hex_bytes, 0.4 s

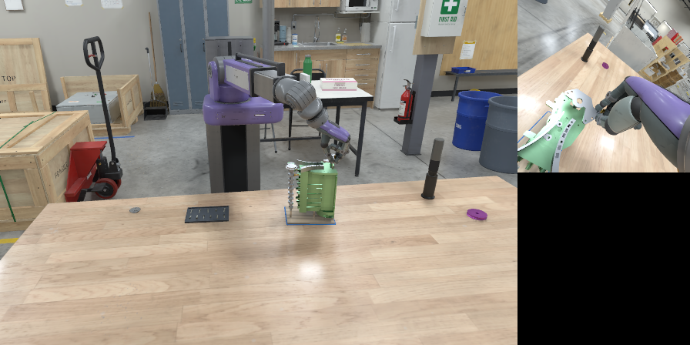R 226 426 1031, 0 100 4, 100 -1 3, 1, tips 14 39 122, 24 56 122, 6 53 122, -8 29 69, -17 31 61. Base. Camera 659, -1 42 91, 100 1 0

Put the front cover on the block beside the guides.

7E47F887C7C786A7B1FFF800800800800800800800800800800800800800800800800800800
